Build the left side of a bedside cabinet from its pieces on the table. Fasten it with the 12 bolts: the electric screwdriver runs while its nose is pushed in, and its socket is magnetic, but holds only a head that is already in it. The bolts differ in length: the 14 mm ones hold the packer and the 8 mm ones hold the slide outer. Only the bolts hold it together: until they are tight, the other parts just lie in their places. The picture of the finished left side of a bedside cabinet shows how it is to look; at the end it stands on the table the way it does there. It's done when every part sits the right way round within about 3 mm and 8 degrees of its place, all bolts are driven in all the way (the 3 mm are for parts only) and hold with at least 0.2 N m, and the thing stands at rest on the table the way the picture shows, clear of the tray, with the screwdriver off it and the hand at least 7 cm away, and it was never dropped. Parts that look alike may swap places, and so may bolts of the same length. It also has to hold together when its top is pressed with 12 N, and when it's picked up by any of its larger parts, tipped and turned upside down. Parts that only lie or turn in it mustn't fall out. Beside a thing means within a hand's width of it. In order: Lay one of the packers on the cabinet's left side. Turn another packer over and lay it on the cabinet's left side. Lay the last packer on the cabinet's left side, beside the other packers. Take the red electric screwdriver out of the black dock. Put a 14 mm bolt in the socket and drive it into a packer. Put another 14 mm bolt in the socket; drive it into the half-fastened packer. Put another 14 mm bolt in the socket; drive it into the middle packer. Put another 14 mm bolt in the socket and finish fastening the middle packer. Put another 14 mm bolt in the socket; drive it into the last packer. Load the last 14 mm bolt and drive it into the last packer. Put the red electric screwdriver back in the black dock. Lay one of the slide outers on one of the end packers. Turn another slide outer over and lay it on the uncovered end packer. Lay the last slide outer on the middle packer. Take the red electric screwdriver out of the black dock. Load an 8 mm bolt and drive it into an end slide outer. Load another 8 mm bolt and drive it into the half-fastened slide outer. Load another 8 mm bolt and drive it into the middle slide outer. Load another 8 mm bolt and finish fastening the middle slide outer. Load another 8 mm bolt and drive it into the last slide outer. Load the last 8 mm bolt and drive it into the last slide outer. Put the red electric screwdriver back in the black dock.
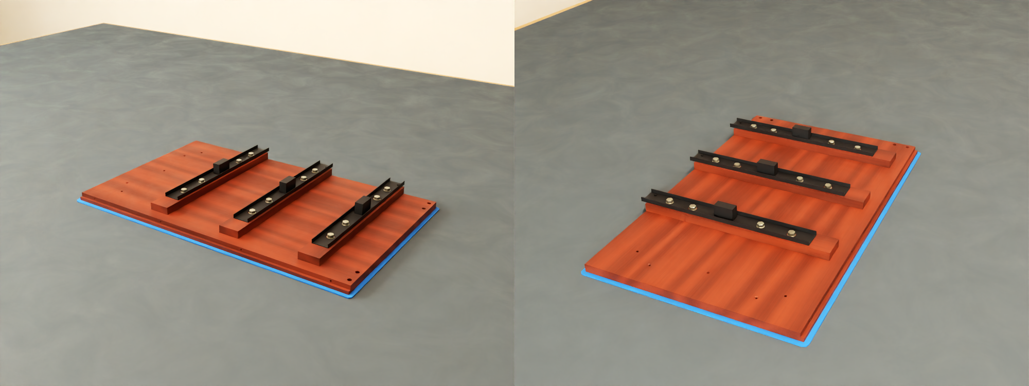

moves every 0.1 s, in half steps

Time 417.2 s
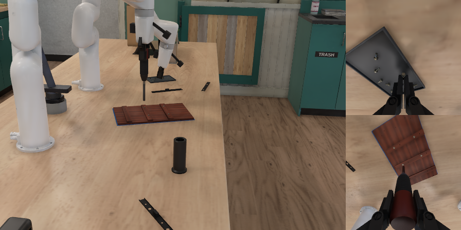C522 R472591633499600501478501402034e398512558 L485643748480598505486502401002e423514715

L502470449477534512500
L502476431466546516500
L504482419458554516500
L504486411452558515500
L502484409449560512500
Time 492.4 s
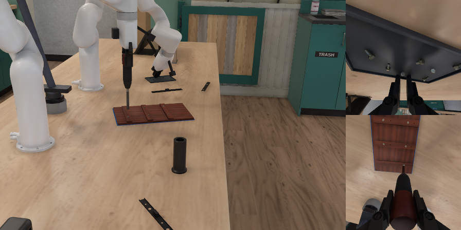C522 R458591607498600501533501406034e371511549 L479646763465585540429504429009e431518715

L500500500500500500504
L502502500500500500500
hold
hold
hold
hold
L500500500
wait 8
L500500498
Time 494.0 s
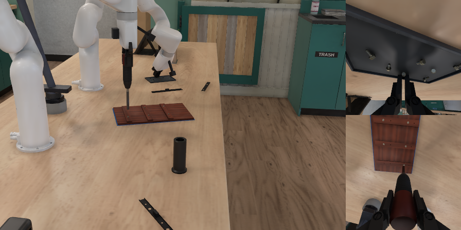C522 R458591607498600501533501406034e371511549 L479646763465585540429504429005e431518715

L502498498500498500500
L505498497
hold
L503502496
hold
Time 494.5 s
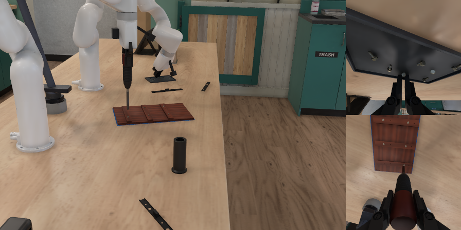C522 R458591607498600501533501406034e371511549 L480646762464585540430504429005e432518715

L502502498
L500502500
hold
L500502500500500500495
hold
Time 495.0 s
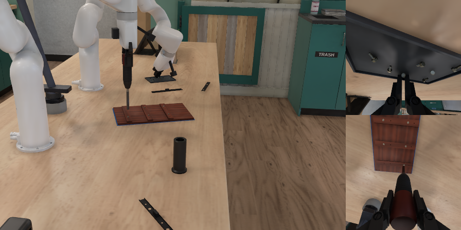C522 R458591607498600501533501406034e371511549 L480646762464585540430504429005e432518715

hold
hold
L500502500
hold
hold
